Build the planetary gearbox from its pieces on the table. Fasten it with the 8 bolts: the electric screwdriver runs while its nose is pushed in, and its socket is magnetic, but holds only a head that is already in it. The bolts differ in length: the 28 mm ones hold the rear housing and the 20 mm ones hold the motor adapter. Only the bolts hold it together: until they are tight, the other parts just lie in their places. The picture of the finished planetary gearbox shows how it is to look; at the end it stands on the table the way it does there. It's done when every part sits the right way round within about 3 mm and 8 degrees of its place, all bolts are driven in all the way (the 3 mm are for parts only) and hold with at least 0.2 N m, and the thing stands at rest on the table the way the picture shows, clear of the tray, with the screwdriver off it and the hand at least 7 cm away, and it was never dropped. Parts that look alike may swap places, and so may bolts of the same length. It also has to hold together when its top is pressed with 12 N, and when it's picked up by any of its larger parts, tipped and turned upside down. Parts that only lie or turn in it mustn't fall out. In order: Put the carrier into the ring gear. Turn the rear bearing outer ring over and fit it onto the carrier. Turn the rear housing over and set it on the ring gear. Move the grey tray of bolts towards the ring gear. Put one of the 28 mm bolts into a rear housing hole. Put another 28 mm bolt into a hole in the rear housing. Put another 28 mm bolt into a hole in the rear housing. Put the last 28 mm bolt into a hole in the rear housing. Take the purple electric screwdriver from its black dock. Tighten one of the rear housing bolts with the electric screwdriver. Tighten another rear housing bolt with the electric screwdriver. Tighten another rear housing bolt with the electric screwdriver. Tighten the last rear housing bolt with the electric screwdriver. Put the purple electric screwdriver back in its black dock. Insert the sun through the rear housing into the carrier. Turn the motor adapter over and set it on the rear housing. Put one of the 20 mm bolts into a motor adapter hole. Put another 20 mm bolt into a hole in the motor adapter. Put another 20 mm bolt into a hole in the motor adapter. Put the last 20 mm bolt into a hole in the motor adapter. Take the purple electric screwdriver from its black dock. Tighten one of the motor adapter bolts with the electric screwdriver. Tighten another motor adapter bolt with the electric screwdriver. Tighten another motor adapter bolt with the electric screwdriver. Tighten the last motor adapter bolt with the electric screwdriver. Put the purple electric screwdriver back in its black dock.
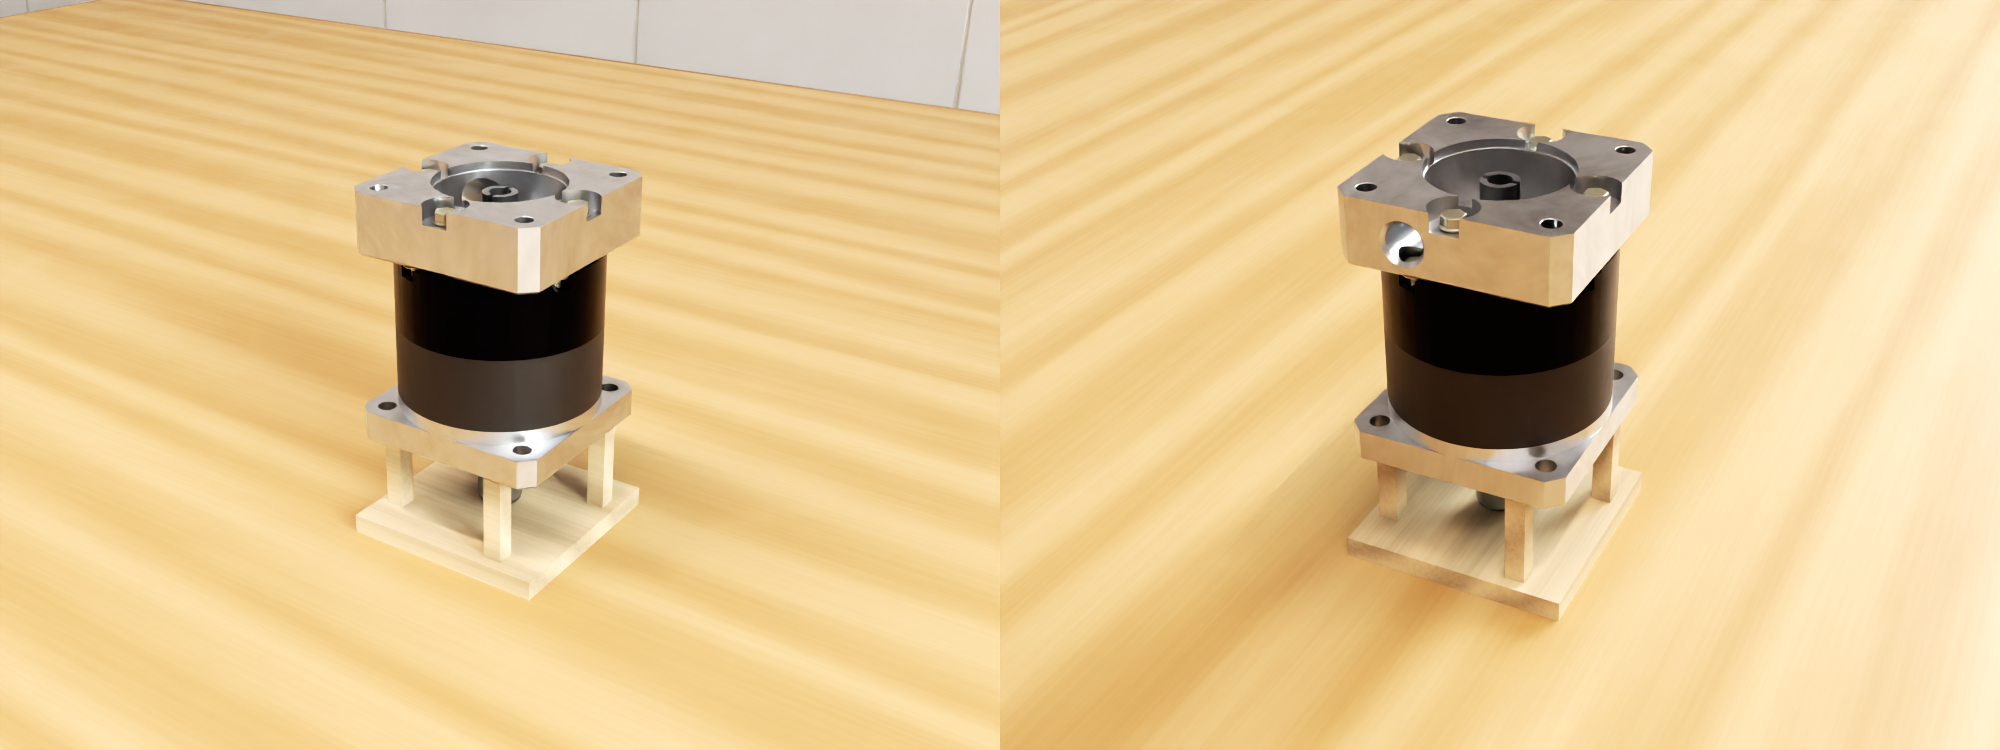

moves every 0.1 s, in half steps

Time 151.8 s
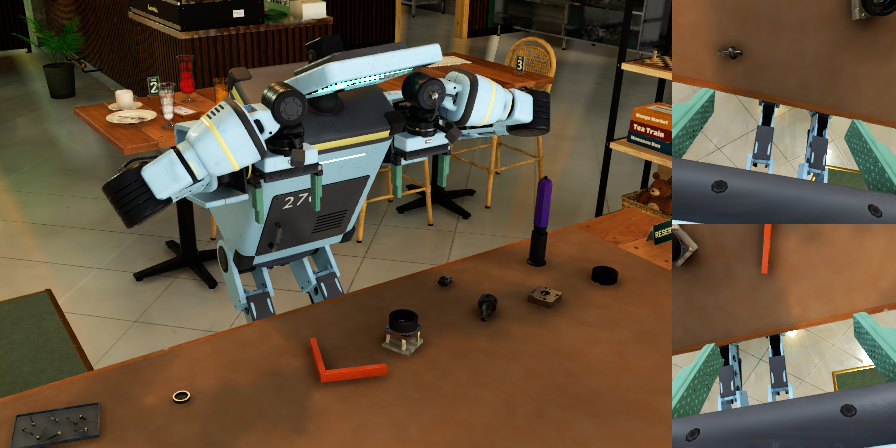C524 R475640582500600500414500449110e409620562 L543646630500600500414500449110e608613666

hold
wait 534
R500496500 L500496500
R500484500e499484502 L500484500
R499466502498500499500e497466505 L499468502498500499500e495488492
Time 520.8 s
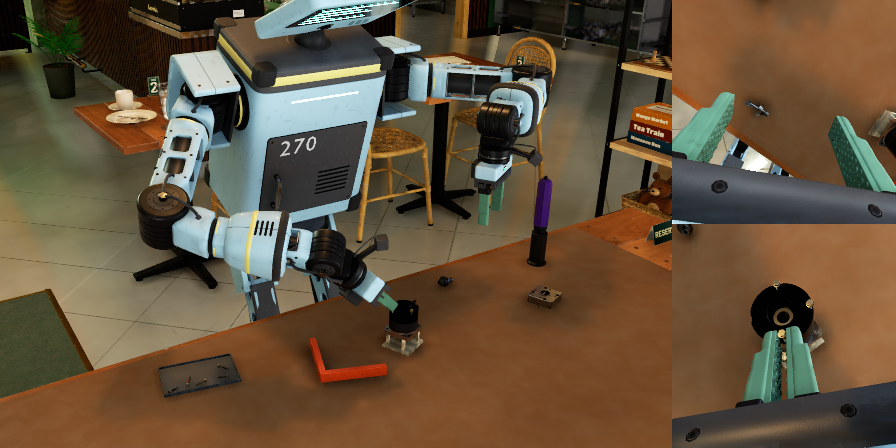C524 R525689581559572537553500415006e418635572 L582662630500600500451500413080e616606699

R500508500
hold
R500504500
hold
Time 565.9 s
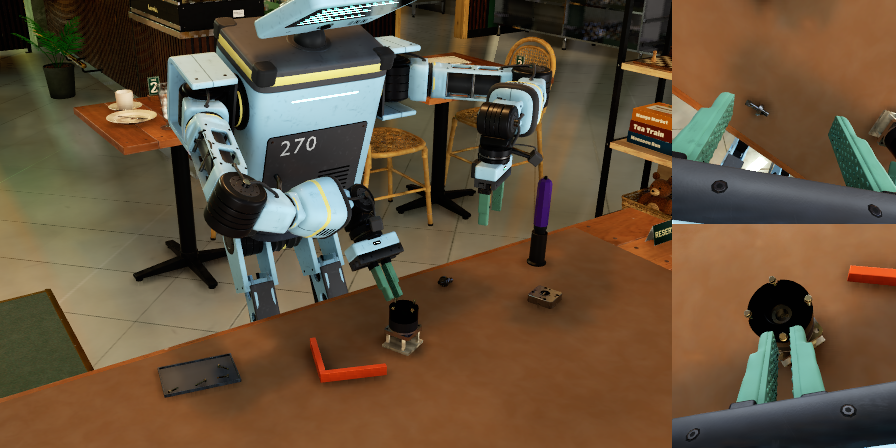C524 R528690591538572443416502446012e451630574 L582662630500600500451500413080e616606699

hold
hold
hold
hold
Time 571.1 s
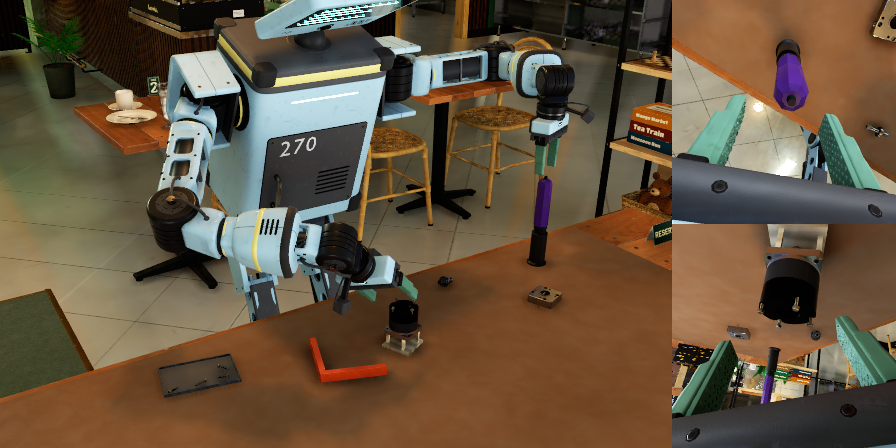C524 R526683579551570550417526549084e424638573 L625653681500600501439501421062e606603755

R498558492544508515500e543530517
R500560500537506513500
R505550508526504511500
R509538512516504508500
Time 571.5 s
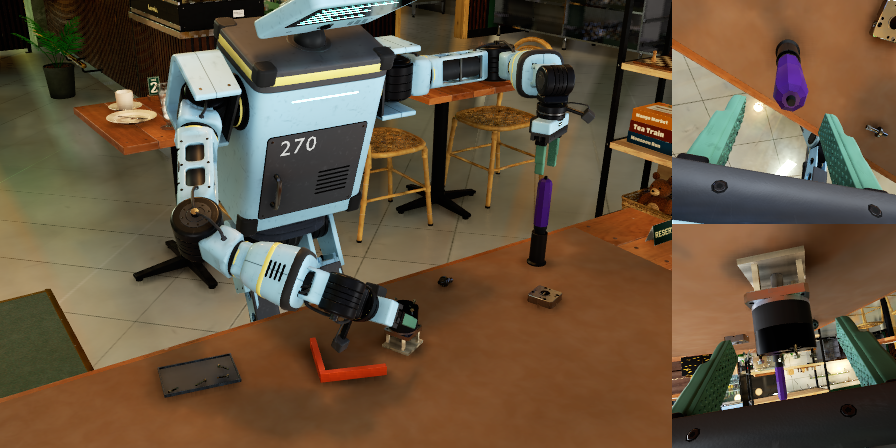C524 R526695578547559566418503557084e434644576 L625653680500600501439501421062e606603755

R512522512
R511512509502500501500
hold
R502502501
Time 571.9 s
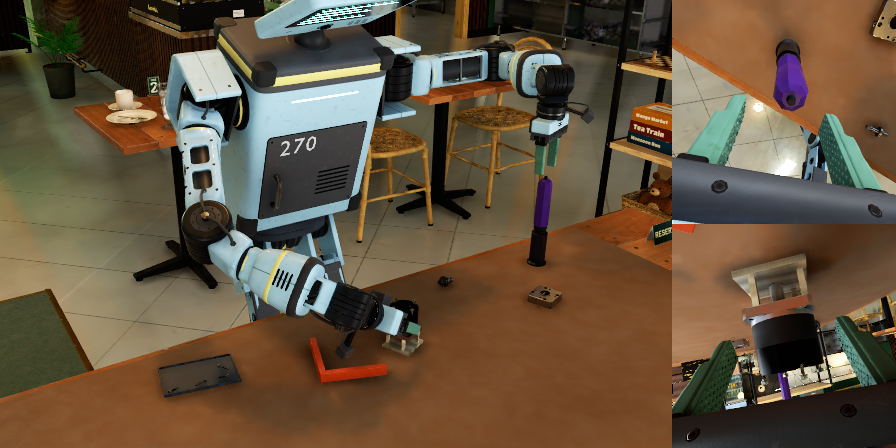C524 R528699580547557567418499557084e437646578 L625653681500600501439501421062e606603755

hold
R500500500
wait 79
L501504498
L502512497
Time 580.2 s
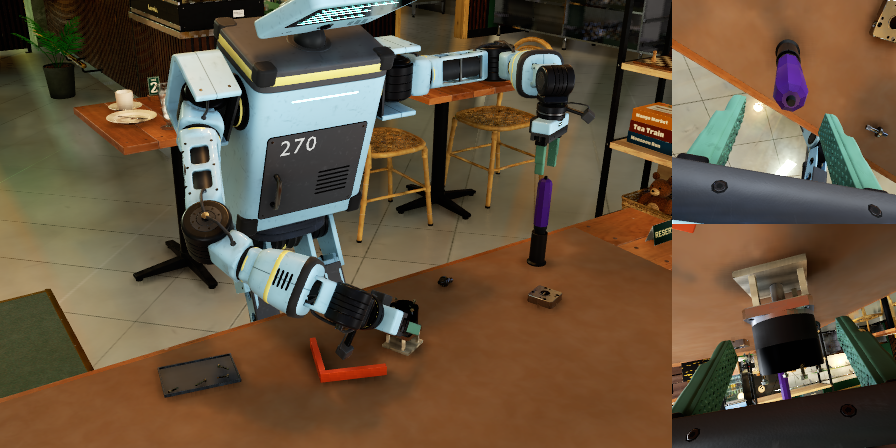C524 R528699580547557567418500557084e437646578 L625653680500600500439501421062e606603755

L502520497
L501526494
L501534494499500502500
L501540494
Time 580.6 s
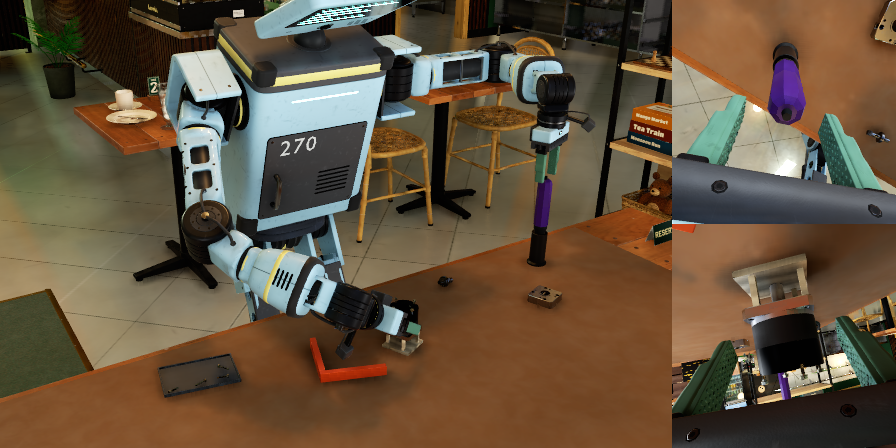C524 R528699580547557567418500557084e437646578 L625658679500600500439500421062e607603754

L501542494
L500542496
L499540497
L498536499
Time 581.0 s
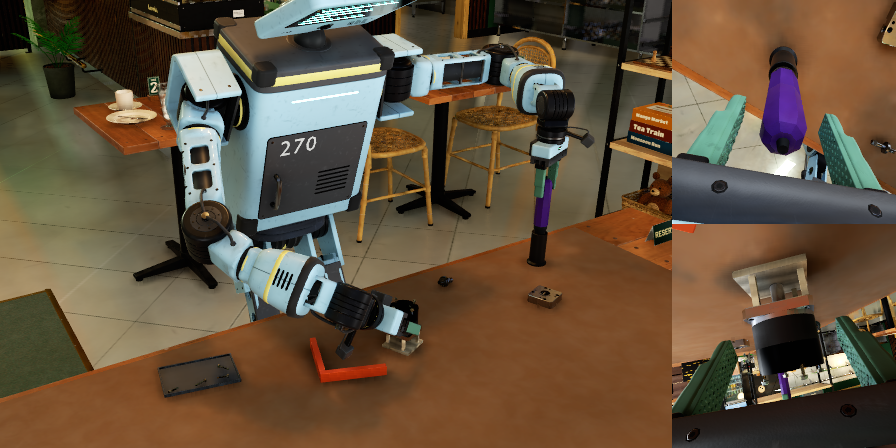C524 R528699580547557567418500557084e437646578 L625667678499600500439500421062e608604753

L499530502
L500522500
L500512500
L500506500
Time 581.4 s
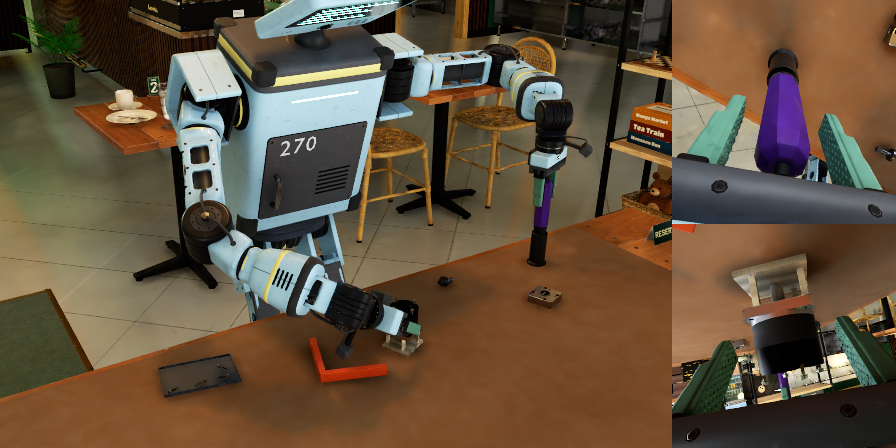C524 R528699580547557567418500557084e437646578 L625672678499600500439500421062e608604752

hold
hold
L500500500500500500493
hold
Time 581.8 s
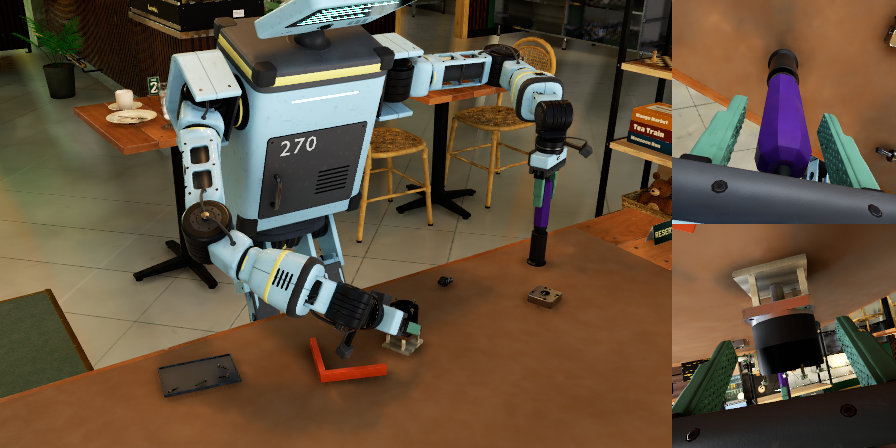C524 R528699580547557567418500557084e437646578 L625673678499600500439500421055e608604752

L500500500500500500493
hold
L500500500500500500493
hold
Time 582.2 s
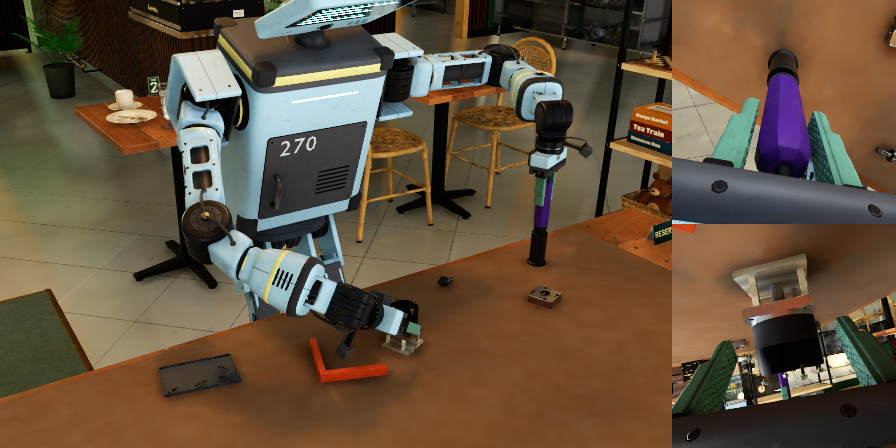C524 R528699580547557567418500557084e437646578 L625673678499600500439500421041e608604752

L500500500500500500493
hold
L500500500500500500493
hold
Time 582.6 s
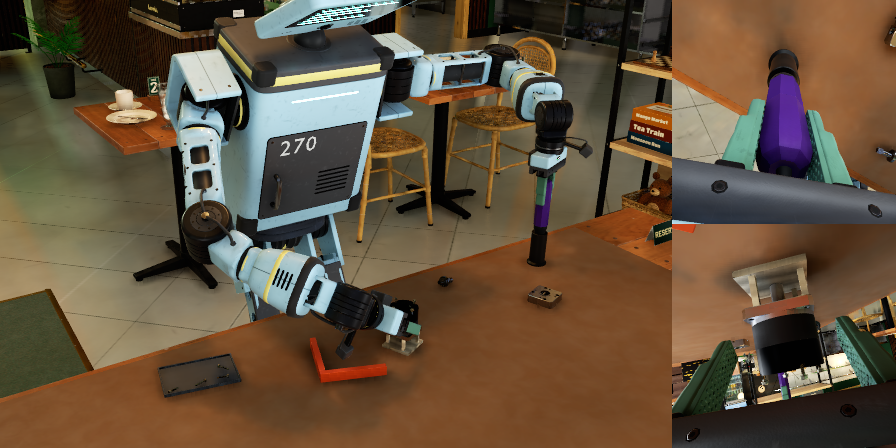C524 R528699580547557567418500557084e437646578 L625673678500600500439500421032e608604752

L498500499
hold
L498500499500500500493
L498500499499500502504
hold
